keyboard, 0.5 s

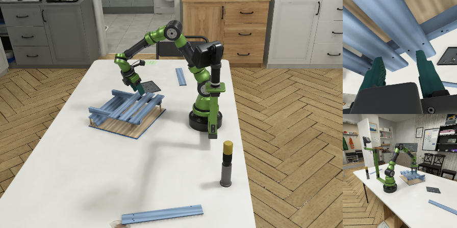R -202 841 1631, 30 92 26, -65 0 76, 47. Camera 971, -2 52 85, 100 3 0

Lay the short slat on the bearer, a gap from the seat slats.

> d23 r14 w13 k3 e31 j8 z4
